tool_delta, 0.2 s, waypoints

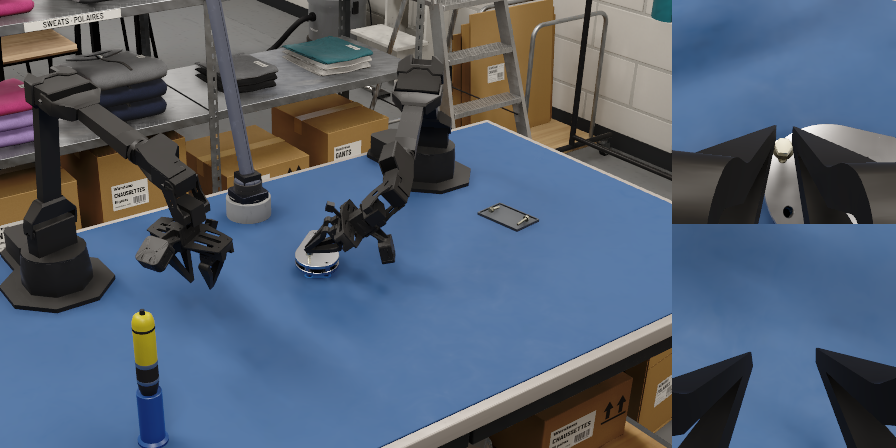R -225 877 1519, 9 98 16, 86 1 -51, 40. L -39 953 1780, -78 62 7, 9 0 100, 10. Camera 1016, 0 45 89, 100 -1 0

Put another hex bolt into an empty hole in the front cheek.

R500500500500500500500 L497500503500500500495
